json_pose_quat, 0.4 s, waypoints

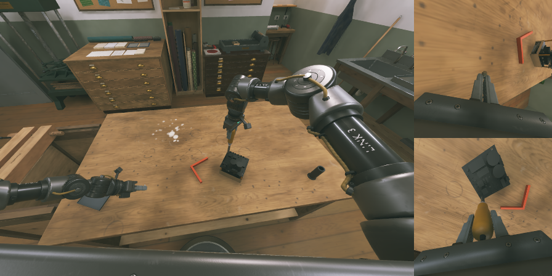R 642 -111 260, 2 0 -100, -75 66 -1, 34. L 403 348 82, 30 -53 -79, -4 -84 55, 4. Base. Camera 127 3 807, 66 2 -75, 3 -100 0
{"right": {"position": [0.642, -0.111, 0.260], "rotation": [0.008, -0.410, 0.912, -0.002], "gripper": 0.034}, "left": {"position": [0.403, 0.348, 0.082], "rotation": [0.285, 0.946, 0.022, 0.153], "gripper": 0.004}, "base": [0.000, 0.000, 0.000]}

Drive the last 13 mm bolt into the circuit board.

{"right": {"position": [0.642, -0.111, 0.261], "rotation": [0.007, -0.410, 0.912, 0.001], "gripper": 0.000}, "left": {"position": [0.419, 0.241, 0.090], "rotation": [0.329, 0.896, -0.141, 0.262], "gripper": 0.000}}
